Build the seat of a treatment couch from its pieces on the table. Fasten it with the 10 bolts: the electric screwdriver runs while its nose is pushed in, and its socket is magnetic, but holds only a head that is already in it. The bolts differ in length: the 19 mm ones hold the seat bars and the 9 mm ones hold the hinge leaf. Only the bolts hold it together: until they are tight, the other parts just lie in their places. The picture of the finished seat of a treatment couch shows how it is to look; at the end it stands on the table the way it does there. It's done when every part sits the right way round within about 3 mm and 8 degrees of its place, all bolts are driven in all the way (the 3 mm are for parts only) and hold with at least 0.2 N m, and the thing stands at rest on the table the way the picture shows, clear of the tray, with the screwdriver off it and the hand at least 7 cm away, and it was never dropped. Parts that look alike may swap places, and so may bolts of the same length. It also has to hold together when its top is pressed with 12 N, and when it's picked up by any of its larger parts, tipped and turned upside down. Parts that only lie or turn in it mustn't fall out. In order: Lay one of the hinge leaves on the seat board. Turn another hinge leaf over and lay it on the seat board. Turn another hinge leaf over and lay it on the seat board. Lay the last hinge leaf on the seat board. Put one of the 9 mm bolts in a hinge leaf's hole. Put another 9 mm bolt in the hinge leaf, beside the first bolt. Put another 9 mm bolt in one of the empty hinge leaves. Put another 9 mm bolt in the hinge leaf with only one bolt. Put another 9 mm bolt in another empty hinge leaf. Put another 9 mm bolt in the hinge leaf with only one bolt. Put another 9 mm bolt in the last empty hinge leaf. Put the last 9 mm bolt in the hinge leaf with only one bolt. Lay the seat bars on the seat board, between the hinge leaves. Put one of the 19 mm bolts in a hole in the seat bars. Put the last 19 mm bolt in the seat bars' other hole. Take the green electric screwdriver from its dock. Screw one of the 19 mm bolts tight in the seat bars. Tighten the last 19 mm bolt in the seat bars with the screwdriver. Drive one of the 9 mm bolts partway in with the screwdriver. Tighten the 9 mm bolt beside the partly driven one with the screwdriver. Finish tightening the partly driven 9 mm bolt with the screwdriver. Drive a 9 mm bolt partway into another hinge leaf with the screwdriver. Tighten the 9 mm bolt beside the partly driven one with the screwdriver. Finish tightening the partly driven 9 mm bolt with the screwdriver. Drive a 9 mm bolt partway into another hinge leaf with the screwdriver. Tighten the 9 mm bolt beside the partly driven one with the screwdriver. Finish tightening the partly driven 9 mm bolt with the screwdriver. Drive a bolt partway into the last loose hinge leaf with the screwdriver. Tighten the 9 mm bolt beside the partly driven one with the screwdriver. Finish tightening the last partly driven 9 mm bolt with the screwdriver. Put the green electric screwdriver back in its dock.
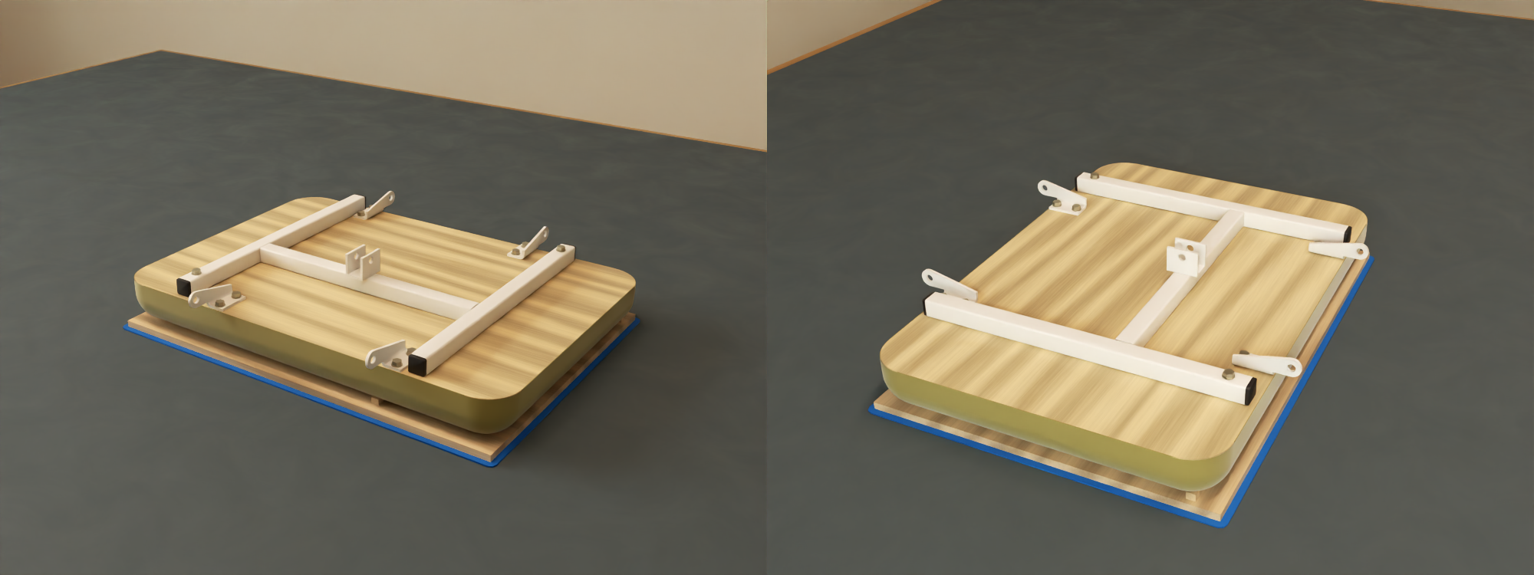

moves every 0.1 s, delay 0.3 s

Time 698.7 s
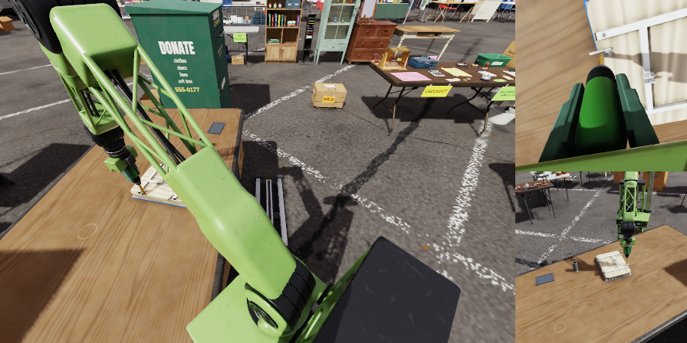C545 R363661401499600499520501598033e422508356

hold
hold
hold
hold
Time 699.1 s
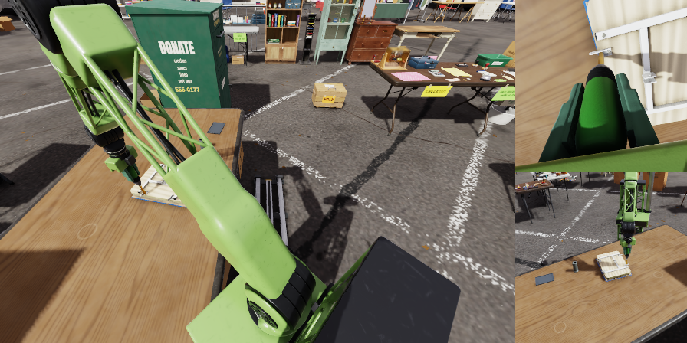C545 R363661401499600499520501598033e421508356

R500503500
hold
hold
hold
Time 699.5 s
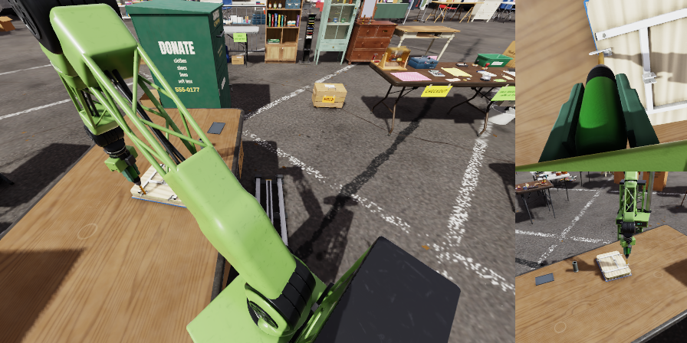C545 R363661401499600499520501598033e421508356

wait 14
R500502500
R500501500
R500500500
R500500500
hold
hold
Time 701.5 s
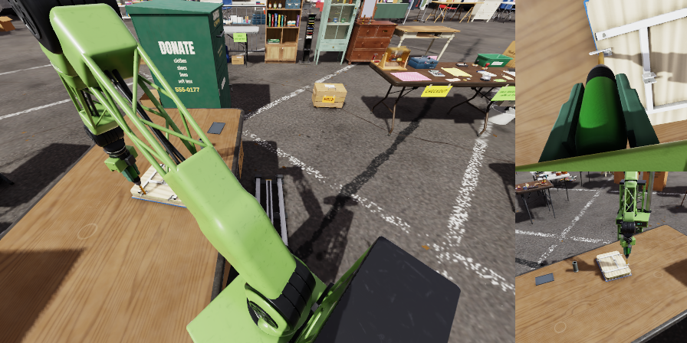C545 R363661401499600499520501598033e422508356

hold
hold
hold
hold
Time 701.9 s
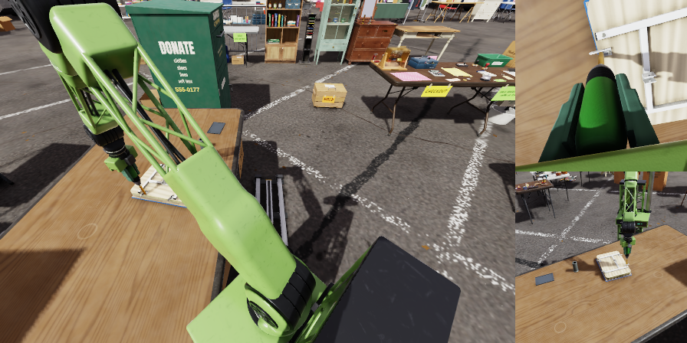C545 R363660401499600499520501598033e422508356

hold
hold
hold
hold
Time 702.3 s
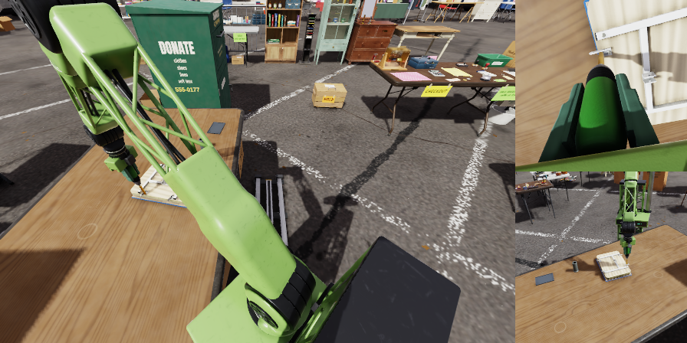C545 R363660401499600499520501598033e422508356

hold
hold
hold
hold
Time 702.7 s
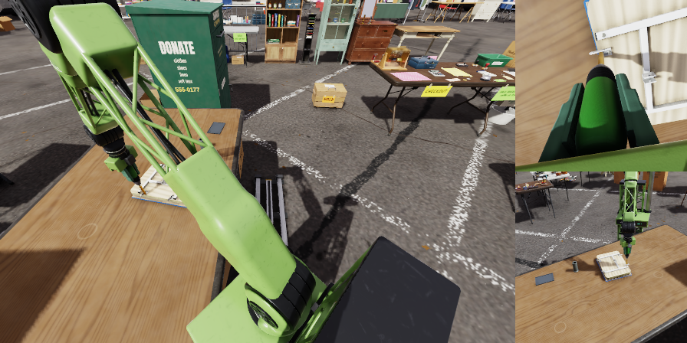C545 R363660401499600499520501598033e422508356

hold
hold
hold
hold
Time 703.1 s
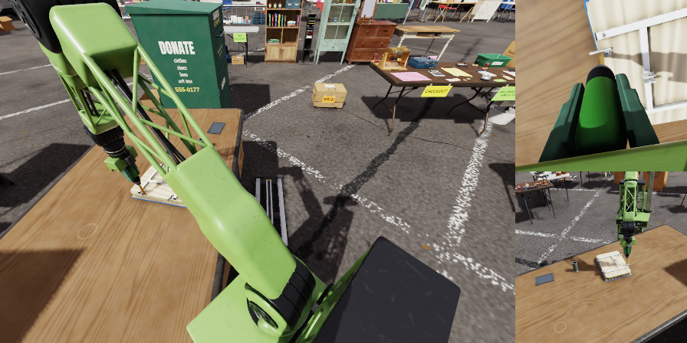C545 R363660401499600499520501598033e422508356

hold
hold
hold
hold
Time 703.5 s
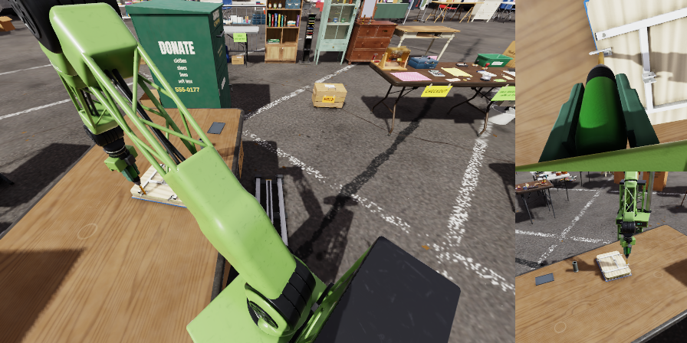C545 R363660401499600499520501598033e422508356

hold
hold
hold
hold
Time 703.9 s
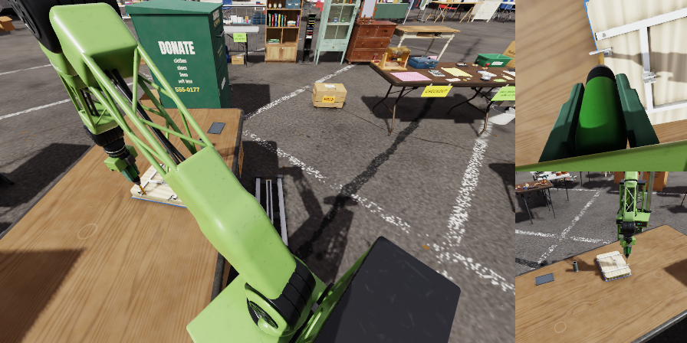C545 R363660401499600499520501598033e422508356

hold
hold
hold
hold
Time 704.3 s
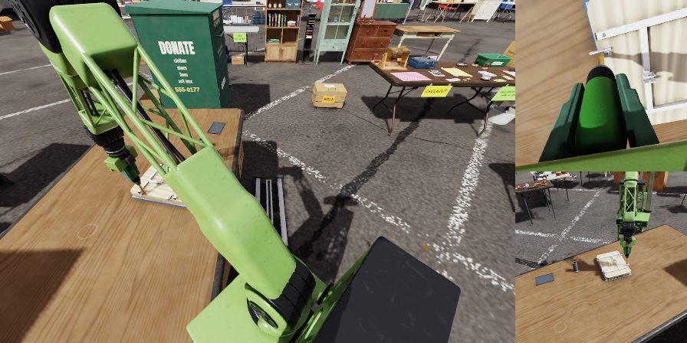C545 R363660401499600499520501598033e422508356

hold
hold
hold
hold
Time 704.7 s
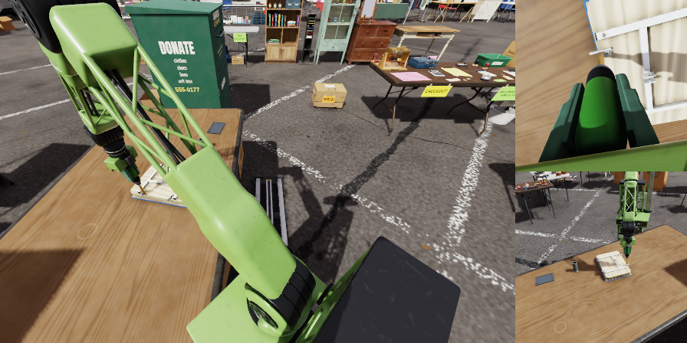C545 R363660401499600499520501598033e422508356

hold
hold
hold
hold
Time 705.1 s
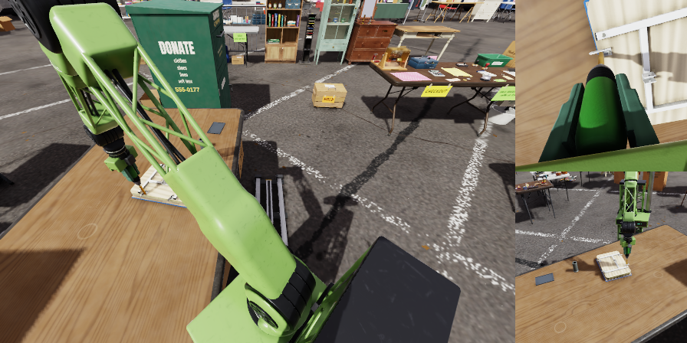C545 R363660401499600499520501598033e422508356

hold
hold
hold
hold
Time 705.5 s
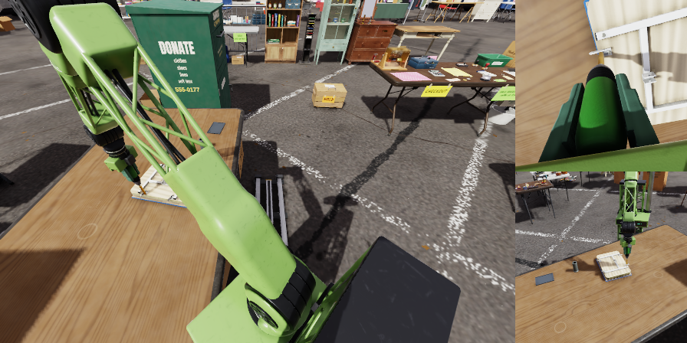C545 R363660401499600499520501598033e422508356

hold
hold
hold
hold
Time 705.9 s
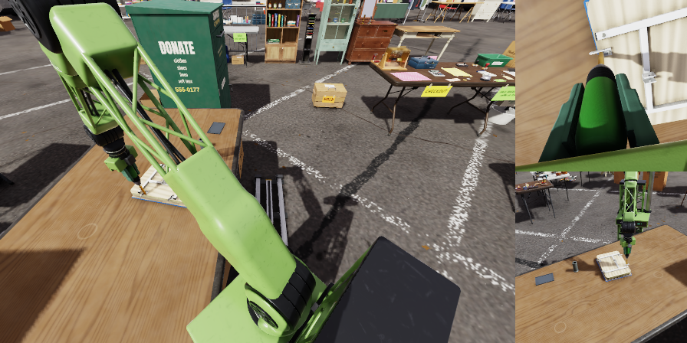C545 R363660401499600499520501598033e422508356

hold
hold
hold
R500500500
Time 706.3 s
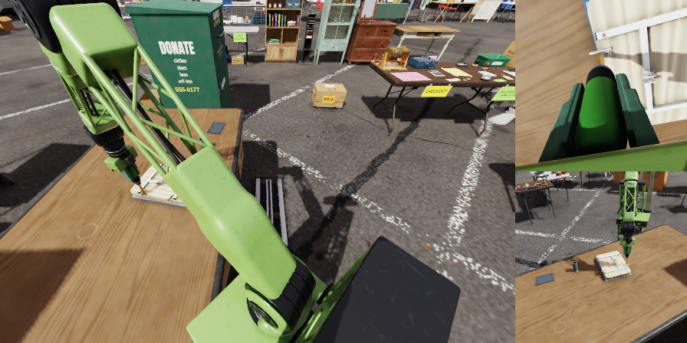C545 R363660401499600499520501598033e422508356

R500499500
R500496500
R500494501
R501491503
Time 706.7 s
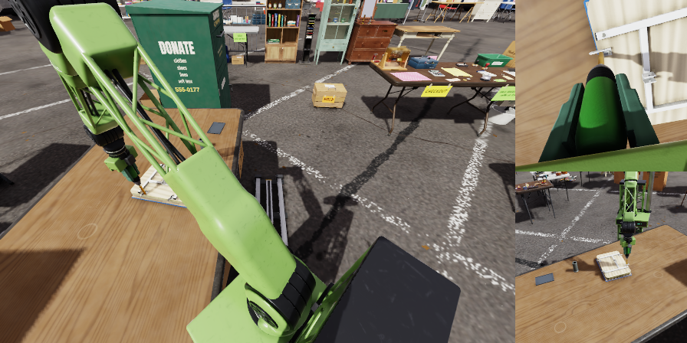C545 R363660401499600499520501598033e422508356

R501493505
R501496508
R502499510
R502501507
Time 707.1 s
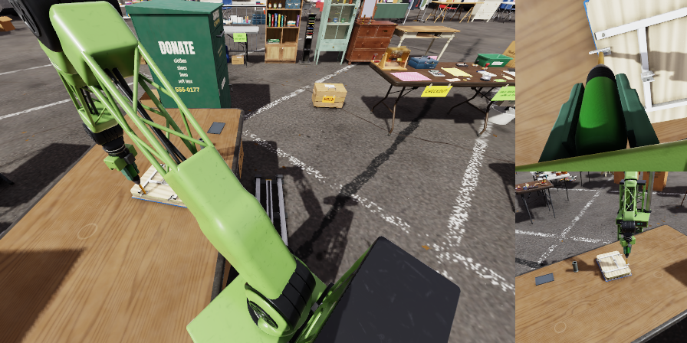C545 R363658402499600499520501598033e423507356

R500502503
R500503501
R500502501
R500502500
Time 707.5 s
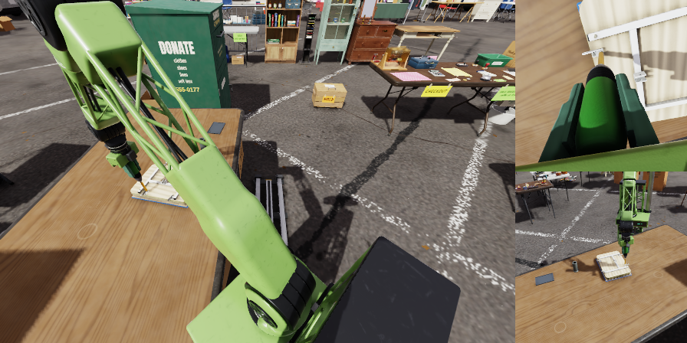C545 R364658404499600499520501598033e423508358

R500502500
hold
R500502500
R500503500
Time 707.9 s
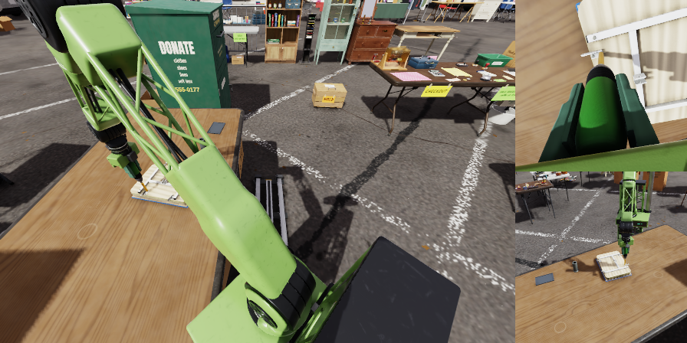C545 R363660405499600499520501598033e423508358

R500504500
R500504500
R500504500
R500505500
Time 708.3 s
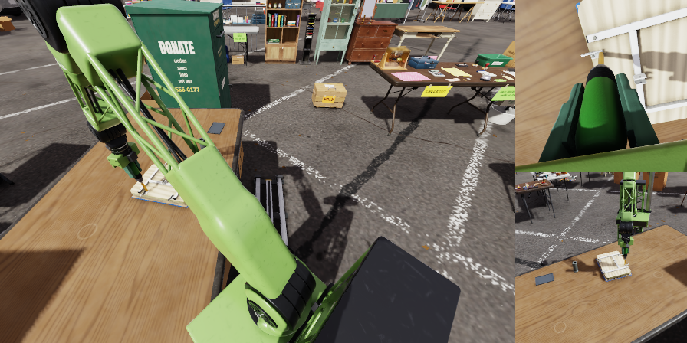C545 R363660405499600499520501598033e423509358

hold
R500504500
hold
R500503500
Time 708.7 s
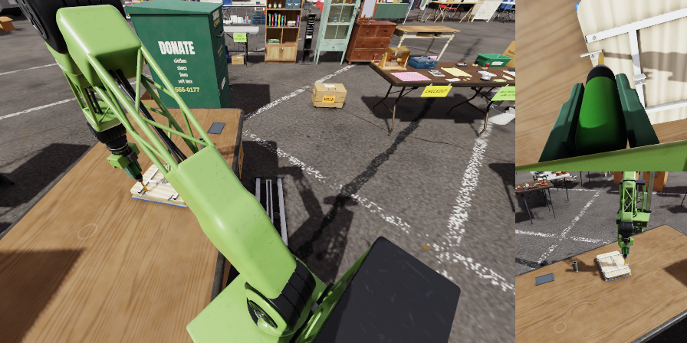C545 R363660405499600499520501598033e422509359

hold
hold
hold
R500503500
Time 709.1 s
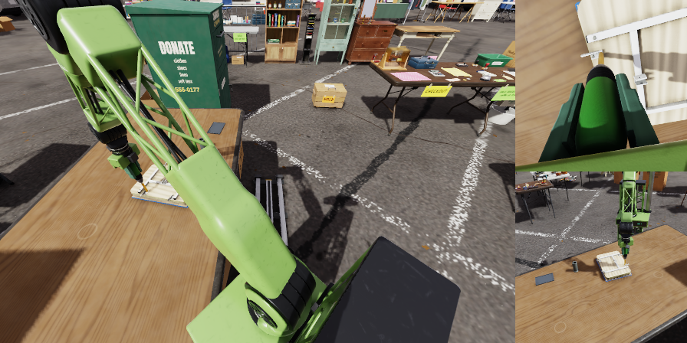C545 R364661405499600499520501598033e422509359

hold
hold
R500503500
hold
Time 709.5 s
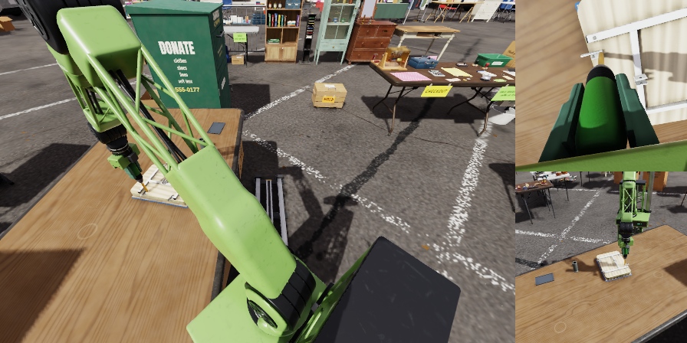C545 R364661405499600499520501598033e422509359

hold
R500503500
hold
hold
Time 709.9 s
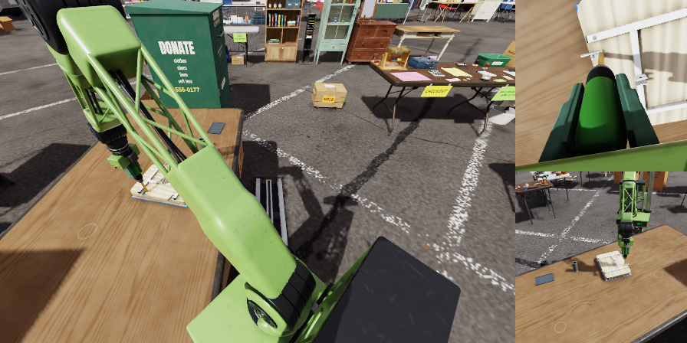C545 R364661405499600499520501598033e422509359

R500503500
hold
hold
hold
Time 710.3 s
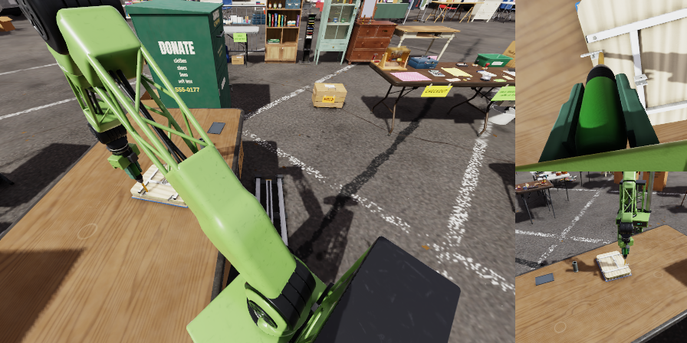C545 R364661405499600499520501598033e422509359

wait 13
R500502500
R500501500
R500500500
R500500500
hold
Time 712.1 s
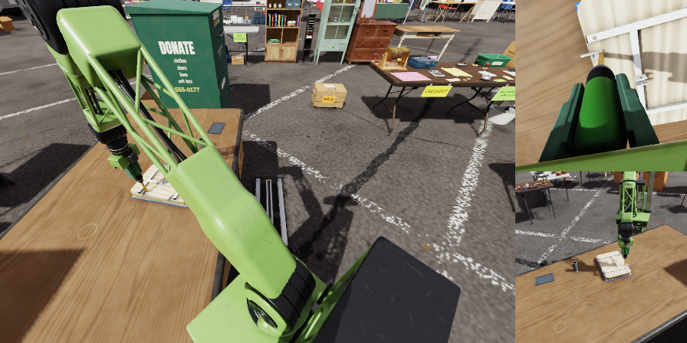C545 R364661405499600499520501598033e422509359

hold
hold
hold
hold
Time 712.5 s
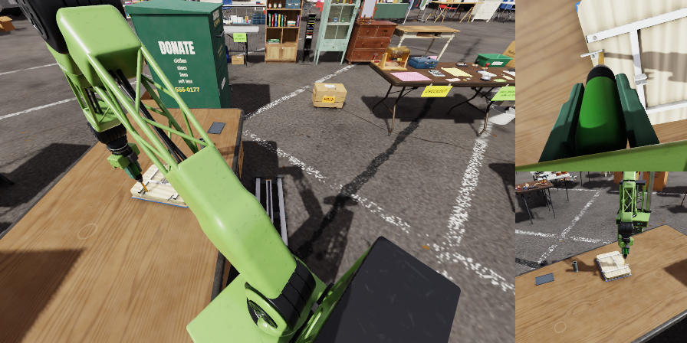C545 R364660405499600499520501598033e422509359

hold
hold
hold
hold
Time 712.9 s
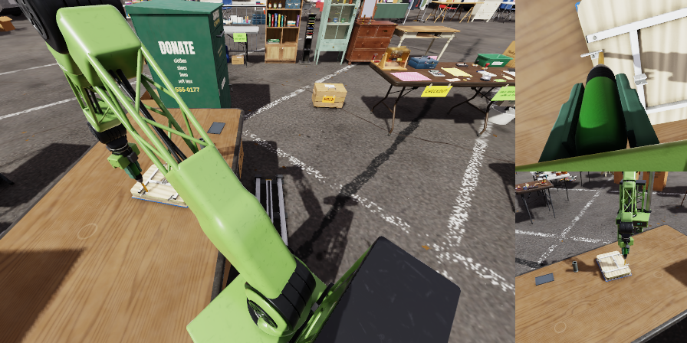C545 R364660405499600499520501598033e422509358

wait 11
R500500500
R500498500
R500496500
R500492500
R501488500
R506483499
R513481497
R526483494
R537490492
